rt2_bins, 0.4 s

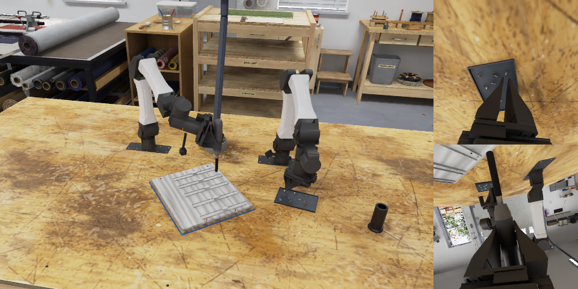R 261 52 165, -13 94 -32, -99 -13 3, 31. L 287 322 32, 0 0 -100, -83 56 0, 10. Camera 1373 222 798, -86 -14 -49, -17 99 2

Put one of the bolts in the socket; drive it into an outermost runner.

0 128 128 128 128 128 128 165 128 128 120 128 128 128 222
